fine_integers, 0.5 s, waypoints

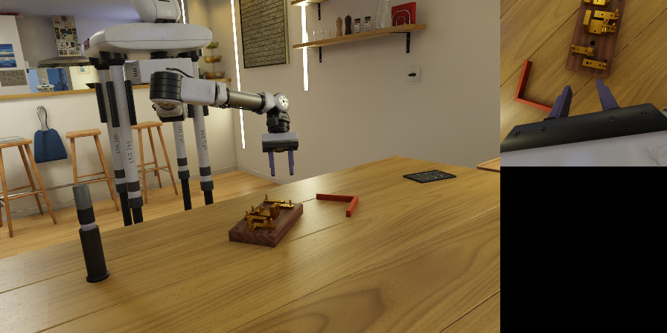R 683 171 111, 43 -27 -86, -53 -85 1, 45. Base. Camera 1555 -451 399, -84 49 -24, 52 85 -7
68313,17062,11115,27819,-7874,7657,4550,0,0,0

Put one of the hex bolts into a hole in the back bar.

62649,25542,10243,30138,-4345,4936,1323,-1,0,0
